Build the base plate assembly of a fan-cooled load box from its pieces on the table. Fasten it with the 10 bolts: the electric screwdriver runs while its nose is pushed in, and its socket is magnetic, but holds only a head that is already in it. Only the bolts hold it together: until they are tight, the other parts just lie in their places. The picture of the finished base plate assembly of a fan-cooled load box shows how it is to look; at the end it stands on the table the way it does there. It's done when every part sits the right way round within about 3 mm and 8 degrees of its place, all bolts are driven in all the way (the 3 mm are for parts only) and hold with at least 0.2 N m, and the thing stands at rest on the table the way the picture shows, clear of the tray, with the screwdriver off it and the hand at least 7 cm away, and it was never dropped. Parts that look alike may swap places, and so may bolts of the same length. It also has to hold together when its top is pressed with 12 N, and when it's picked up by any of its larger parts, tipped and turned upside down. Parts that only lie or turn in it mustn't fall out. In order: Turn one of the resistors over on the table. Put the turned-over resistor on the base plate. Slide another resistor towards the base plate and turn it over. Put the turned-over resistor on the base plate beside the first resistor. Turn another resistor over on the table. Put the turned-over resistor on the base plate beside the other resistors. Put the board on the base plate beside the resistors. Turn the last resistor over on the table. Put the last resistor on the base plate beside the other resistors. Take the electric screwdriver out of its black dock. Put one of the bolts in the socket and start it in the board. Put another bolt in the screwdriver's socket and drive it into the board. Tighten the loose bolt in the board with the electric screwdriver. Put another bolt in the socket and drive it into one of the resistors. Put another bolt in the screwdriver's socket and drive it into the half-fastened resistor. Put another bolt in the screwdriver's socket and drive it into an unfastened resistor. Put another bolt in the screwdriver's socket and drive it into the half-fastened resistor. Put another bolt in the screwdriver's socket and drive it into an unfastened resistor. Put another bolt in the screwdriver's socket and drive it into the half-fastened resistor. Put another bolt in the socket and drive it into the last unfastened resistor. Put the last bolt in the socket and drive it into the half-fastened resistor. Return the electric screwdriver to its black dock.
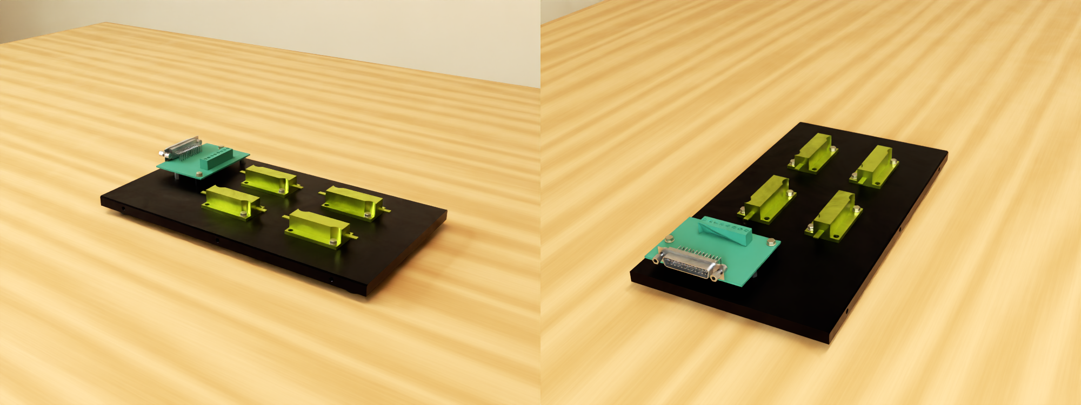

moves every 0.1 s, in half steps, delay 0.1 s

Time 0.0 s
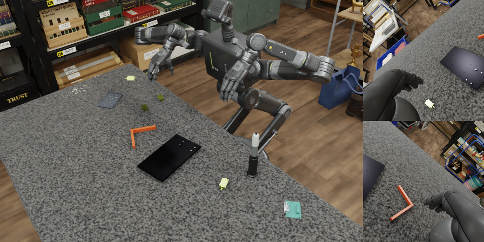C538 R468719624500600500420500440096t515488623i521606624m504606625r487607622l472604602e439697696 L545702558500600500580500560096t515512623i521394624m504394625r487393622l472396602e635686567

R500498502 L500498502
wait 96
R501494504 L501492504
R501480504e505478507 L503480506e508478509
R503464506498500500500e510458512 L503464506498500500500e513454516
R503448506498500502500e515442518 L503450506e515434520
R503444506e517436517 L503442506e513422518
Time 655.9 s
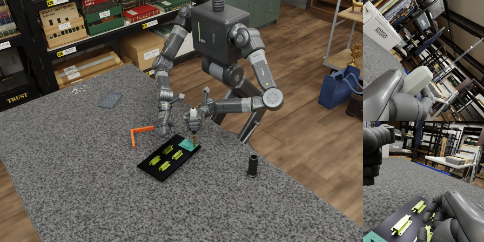C538 R475769564530582451455467417001t518535606i519559608m507544574r490540566l479539560e462738686 L488738557408491463462514591000t535436602i520461566m505462567r491466562l478468559e596734586

L501492504
L501488504
L500472502
L500454500
L498454500i501491493
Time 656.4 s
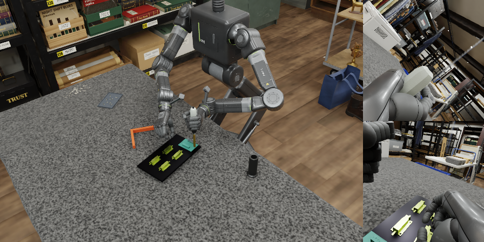C538 R475769564530582451455467417001t518535606i519559608m507544574r490540566l479539560e462738686 L488736557408490463462514591000t535436602i520461566m505462567r491466562l477468559e596734585

L498464502m500491492
L501478504
hold
hold
hold
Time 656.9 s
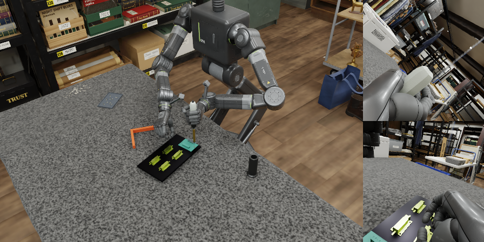C538 R475769564530582451455467417001t518535606i519559608m507544574r490540566l479539560e462738686 L488729557408490463462514591000t535436602i520461566m505462567r491466562l478468559e597731584

Lr499492493
Ll500490488
Lm500491491
hold
hold
hold
Lr499493492
hold
hold
hold
hold
Lm501491492
hold
hold
Lm500491492
hold
hold
Ll499491488
Lm499491492
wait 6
Lr500493491
Ll500490488
hold
hold
Lm500491492
hold
Lr499493492
hold
Li500491492
hold
hold
hold
hold
hold
Li501491492
hold
Lr499492493
hold
hold
Ll499491489
hold
hold
Li502491493
Lr499493492
hold
hold
R499498504 L499494504
R494498513502500502500e487496506 L491490510502502500500l500490488
R486500525503500504500e470490515 L482484515505504503500e487500494
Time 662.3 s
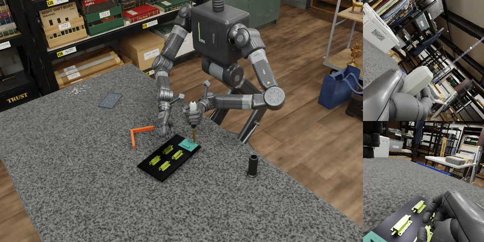C538 R475769564530582451455467417001t518535606i519559608m507544574r490540566l479539560e462738686 L488729557408490463462514591000t535436602i521461566m505462567r490466562l477468559e596731584

R469500544505500505500 L466474526511508506500i500491492
R452500563509500507500 L449466535516512510500
R440502577512500508500 L431470546520514511500
R435502586512498510500 L421476552522516512500
R436502592514498510500 L416482555523518514500
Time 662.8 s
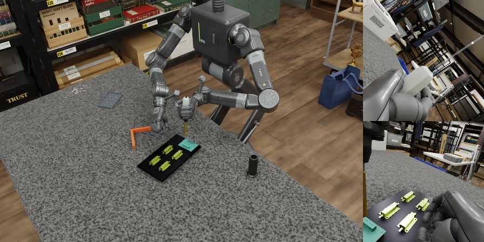C538 R466770576525586456456470415001t518535606i519559608m507544574r490540566l479539560e451737696 L478723563406487469468502595000t535436602i520461566m505462567r490466562l478468559e588735584

R437500594514498512500 L416488555523518516500r500493492e424528517
R437500596514500512500 L414496555525518516500
R435498594512500510500 L414502557525518514500
R433500594514500510500 L412508555525520514500
R432502592514498510500 L416512553523518514500
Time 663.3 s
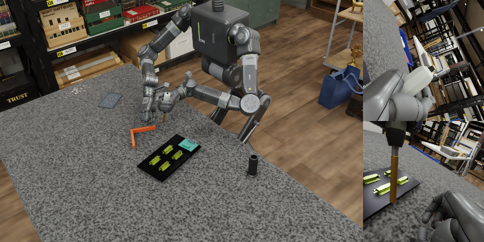C538 R449771600516593466459475412001t518535606i519559608m507544574r490540566l479539560e439733716 L455721577404479480485478596000t535436602i520461566m505462567r491466562l478468559e568744590

R435504596514498512500 L420514546520516513500i501491493e436514529
R435504596512500512500 L432514542518514511500
R437504594514500512500 L450506531513510508500r499493492
R436504592514500510500 L471502521509506505500
R436502588514500510500e483458568 L487498508504504501500
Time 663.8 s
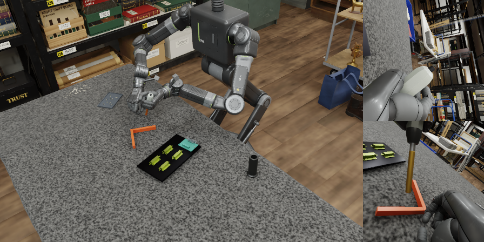C538 R431773624507597477462481410001t518535606i519559608m507544574r490540566l479539560e431726735 L437724588405470488500462592000t535436602i520461566m505462566r491466562l478468559e553748598

R436502588512500512500
R435500584512500512500 L502498500
R435504584514500512500
R435502584514500512500
R437500586514500510500 Li502491492l499491489
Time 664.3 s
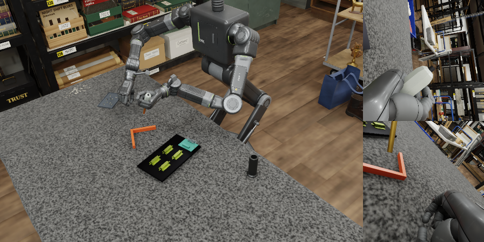C538 R414774646497599488463488408001t518535606i519559608m507544574r490540566l479539560e429717752 L435725589405469489503460592000t535436602i520461566m505462566r491466562l478468559e551748598

R434500590514500510500
R434504592512500512500e505464552
R434504590512500512500
R434502588512500512500
R440504577512500510500 Li501491493
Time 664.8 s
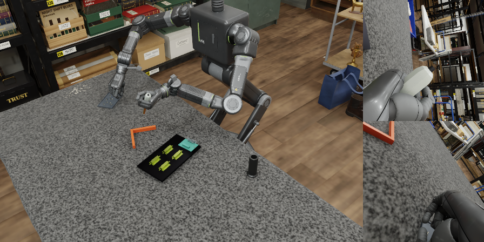C538 R396775669487599499464495407001t518535606i519559608m507544574r490540566l479539560e430708765 L435725590405469489502460592000t535436602i521461566m505462566r491466562l478468559e551748598

R447508570512500510500
R464508553509500507500
R480504536505500505500
R493500517 Li500491493
R499498506 Ll500490489
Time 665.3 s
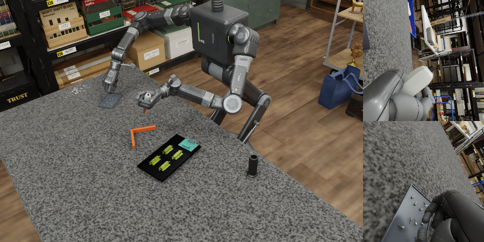C538 R384777685481598507464500407001t518535606i519559608m507544574r490540566l479539560e432705771 L435725590405469489502460592000t535436602i521461566m505462566r491466562l478468559e551748598

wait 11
Li501492492
hold
Ll499491488
hold
hold
hold
hold
hold
hold
hold
hold
Li502491493r499492493l500490489
hold
hold
Li501491493
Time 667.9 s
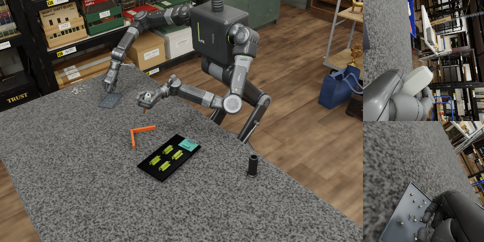C538 R384778686480598507464500407001t518535606i519559608m507544574r490540566l479539560e432705772 L435725589405469489502460592000t535436602i521461566m505462566r491466562l478468559e551748598

hold
hold
hold
hold
Li500491493
hold
Lr499493492
hold
hold
hold
hold
hold
hold
hold
hold
Li501492492l499491488
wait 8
Li502491493
hold
Ll500490489
Li501491493
hold
hold
hold
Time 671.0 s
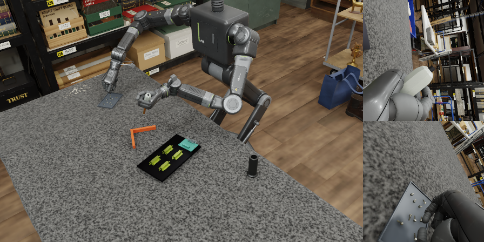C538 R384778686480598507464500407001t518535606i519559608m507544574r490540566l479539560e432705772 L435725589405469489502460592000t535436602i521461566m505462566r490466562l478468559e551748598

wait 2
Li500491493
R504500499
R510506496
R517518493
R528530487502502500500
R530534487
R525532490
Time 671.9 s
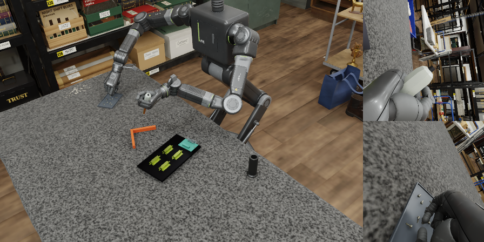C538 R387782684480598508464500407001t518535606i519559608m507544574r490540566l479539560e432707771 L435725590405469489502460592000t535436602i520461566m505462566r490466562l478468559e551748598

R511526494
R506516499
R502510500
R502508502
R504508499
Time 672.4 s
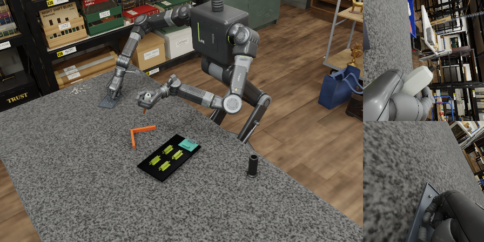C538 R389788683480598508463500407001t518535606i519559608m507544574r490540566l479539560e432710769 L435725590405469489502460592000t535436602i520461566m505462566r490466562l478468559e551748598

R504508501i499501500 Li501492492r500493492l499491488
R504508501
R502508502i499501501
R502508502
Rt500504501i500497502
hold
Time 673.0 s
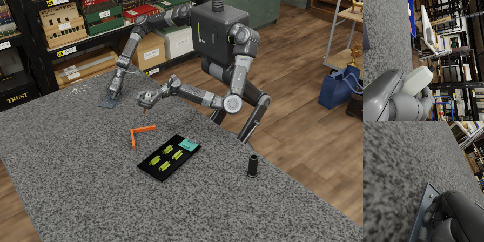C538 R389789683480598507463500407000t518535606i518558606m507544574r490540566l479539560e432711769 L435725590405469489502460592000t535436602i520461566m505462566r491466562l478468559e551748598

Ri500497501
Rt500503500i500496501 Lr499493492
Rt500503500i500496501 Li502491493
Rt500503500i500496501 Ll500490489
R505506505t500499499i500500501
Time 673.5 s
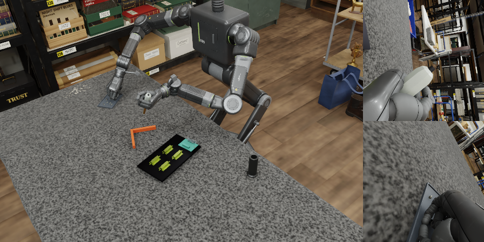C538 R389788683480598507463499407000t517540606i519554607m507544574r490540566l479539560e432711769 L435725589405469489502460592000t535436602i520461566m505462566r491466562l478468559e551748598

R505502505t500502498i500498499m500500499r500500498l500500499 Li501491493
R505494505t501504496i501496497m500500497r500500497l501500497
R505486503t501506497i501495497
R502480502i501494497m500500497r500500497
R502480500m500500497r500500497l501500497
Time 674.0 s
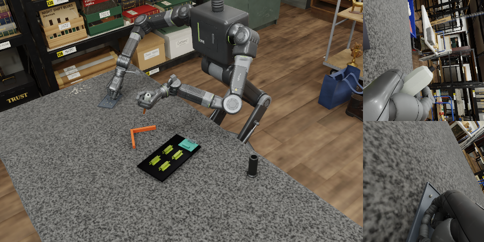C538 R389788683481598508463500407000t518541605i519554607m507544572r490540564l479539557e432710770 L434725590405469489502460592000t535436602i521461566m505462566r491466562l478468559e551748598

R500486502m500500497 L504496499
Rm500500497r500500497 Li500491493
R502496500m500500497r500500497l500500498
Rm500500497l500500498
Rm500500497r500501497l500500498
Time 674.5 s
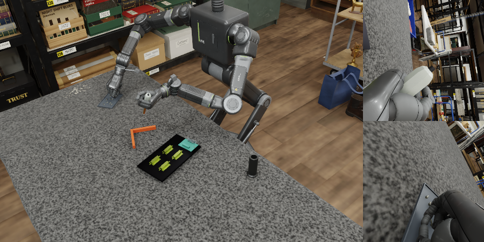C538 R389785684480598508463500407000t518541606i519553608m507544567r490540560l480539554e432709770 L435725590405469489502460592000t535436602i520461566m505462566r491466562l478468559e551748598

Rm500500497l500501498
Rm500501498
Rm500501498r499501499
Rl500501499
Rr499501499
Rr500501499 Lr499492493
Rr500502499l500501500 Li501491493
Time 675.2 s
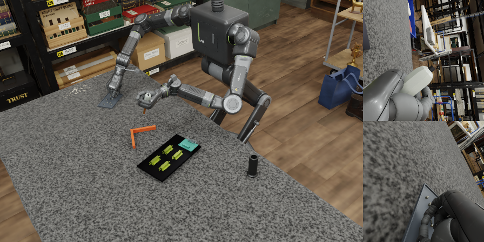C538 R389785683480598508463500407000t518541606i519553608m507545562r490542556l478541551e432709770 L435725590405469489502460592000t535436602i520461566m505462566r491466562l478468559e551748598

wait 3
Lr499493492
hold
R502496502500498500500
R500496502500494500500 Ll499491489
R498498500500488500500e495488497
R496498501500478500500
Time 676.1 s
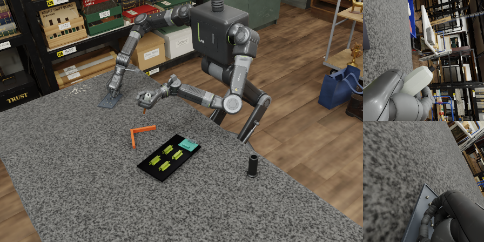C538 R389785684480598508465501406000t518541606i519553608m507545562r490543556l478542551e432709770 L435725590405469489502460592000t535436602i520461566m505462566r490466562l478468559e551748598

R494498501500470500500
R494500503500464500500 Li502492492
R494498501498462500500
R494498501498460500500
R494500501498466500500
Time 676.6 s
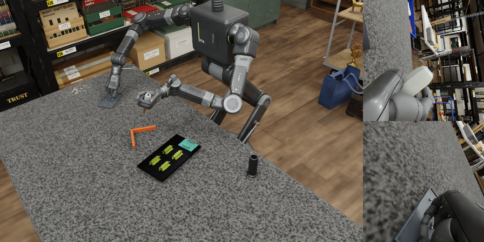C538 R387786684479598503490501400000t518541606i519553608m507545562r490543556l478542551e431706769 L435725590405469489502460592000t535436602i521461566m505462566r490466562l477468559e551748598

R498508500500476500500
R502512498500486500500
R504510497 Li500491493
R502504500t500503499i500497499
Rt500499500i500499500
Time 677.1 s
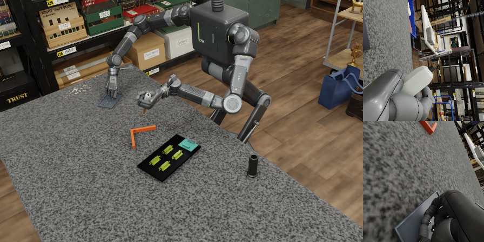C538 R386788684480598498509500400000t518541606i519553608m507545562r490543556l478542551e431709767 L435725590405469489502460592000t535436602i521461566m505462566r490466562l477468559e551748598

Ri500501500 Ll500491488
Rt500498500i500502500
Rt500497500i500503500
Rt500497500i499504500
Rt500497500i499505500
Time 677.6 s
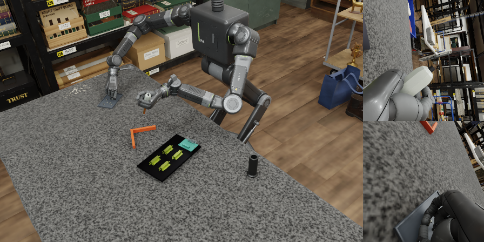C538 R386788684480598498509500400000t518539606i519555608m507545562r490543556l478542551e431709766 L435725590405469489502460592000t535436602i520461566m505462566r490466562l478468559e551748598

hold
Ri500501500
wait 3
R502494500
R502490500
R502478500500502500500m500499503r500498502l500499502 Lr500493492
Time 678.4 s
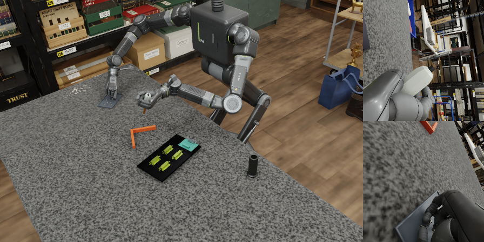C538 R386788684480598498509500400001t517536606i518558608m507545562r490543556l478542551e431709766 L435725590405469489502460592000t535436602i520461566m505462566r490466562l478468559e551748598

R500462500500504500500i500501500m500499506r500499503l501498503
R500460498498514500500t500499500m499500507r500498506l501498506
R502474498498526498500m499500506l500499503 Li501491493l500490489
R504488499497536494500m499500506
R502492500495540495500m500500502r500500502l500500502e499484508
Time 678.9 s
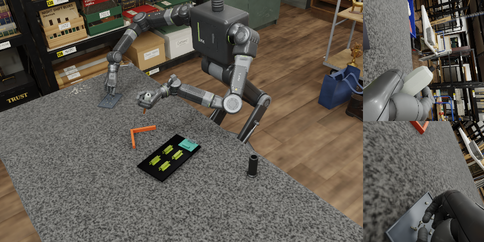C538 R386782684480598499499499400001t517535606i518560608m506544569r490541561l479540556e431706769 L435724590405469489502460592000t535436602i520461566m505462566r491466562l478468559e551748598

R502494500495540495500m500500502r500500502 Lm500491491
R504494499495540495500m500500502r500500502 Lr499493492
R504494501497540494500m500500502r500500502l500500502
R502496502497542494500r500500502
R502496502497542496500 Lm500491492
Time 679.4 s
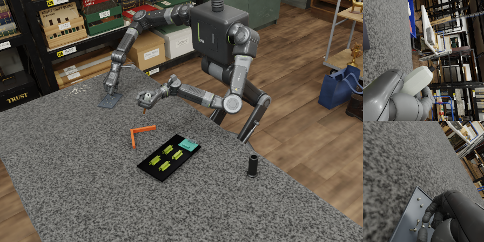C538 R386781684485599502465496406002t517535606i518560608m506544574r490541564l478540558e431704771 L435725589405469489502460592000t535436602i520461566m506462566r491466562l478468559e551748598

R502496500495542497500r500499501l501499501
R502494498495540495500
R502492498495540495500
R502492498497540494500 Li502492492
R502494500497540496500
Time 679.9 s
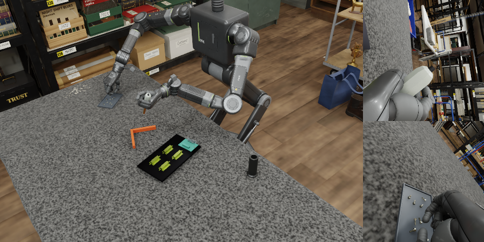C538 R386780684490599503434496425002t517535606i518560608m506544574r490540566l479539560e432707771 L435725590405469489502460592000t535436602i520461566m506462566r491466562l478468559e551748598

R500494500497540496500
R500494502497540494500
R502494502495542495500
R504494499495540497500 Li500491493
R504496499495540497500
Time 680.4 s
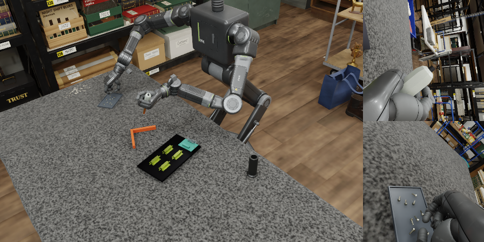C538 R386779684496600502412497453002t517535606i518560608m506544574r490540566l479539560e432711768 L435725589405469489502460592000t535436602i521461566m506462566r491466562l478468559e551748598

R504494499496540499500e494508479 Ll499491489
R504496501496540499500
R504496501496540501500
R506500501496540501500
R506496501496540501500 Lr499492493
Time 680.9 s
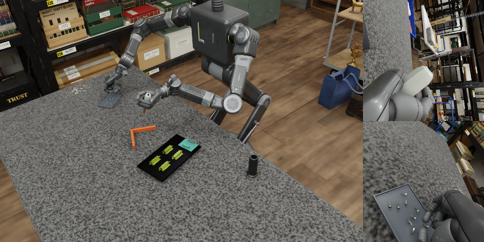C538 R386779684498600499401498487002t517535606i518560608m506544574r490540566l479539560e431714763 L435725589405469489502460592000t535436602i520461566m506462566r491466562l478468559e551748598

R508496501496540501500
R509498503494540503500
R511500502494540503500
R509498503494542503500
R508498501496540503500
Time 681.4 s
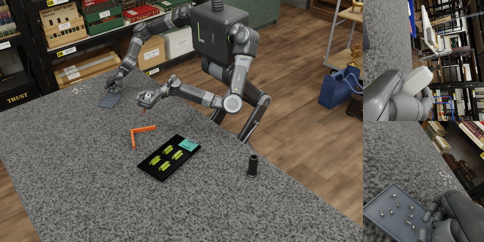C538 R388779684495600495403496522002t517535606i518560608m506544574r490540566l479539560e431718758 L435725590405469489502460592000t535436602i520461566m506462566r491466562l478468559e551748598

R508496501496540503500e497512472
R509498503495540505500 Lr499493492
R509498503495540505500
R508498501494540503500
R506498501496540503500 Lm499490493
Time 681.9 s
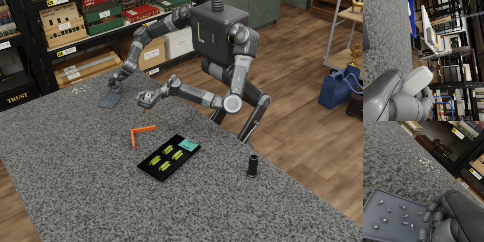C538 R389779685490599493417496555002t517535606i518560608m506544574r490540566l479539560e431723751 L435725589405469489502460592000t535436602i520461566m506462566r490466562l478468559e551748598

R506500501496540503500
R507500503494540503500 Ll500490489
R509498503494540503500 Lm500491492
R508498501494540503500e501510471
R508498501496538503500
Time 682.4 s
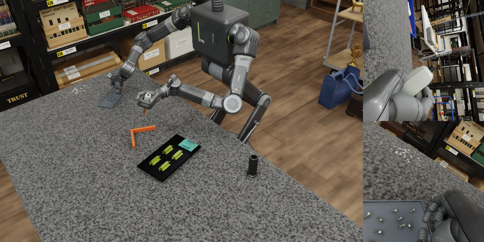C538 R390779685485599492441497581002t517535606i518560608m506544574r490540566l479539560e433727744 L435725589405469489502460592000t535436602i520461566m505462567r490466562l478468559e551748598

R506498501497536505500 Ll500491488
R506498501496530503500
R506498501496520503500
R504496499498510500500
R504498501500504500500
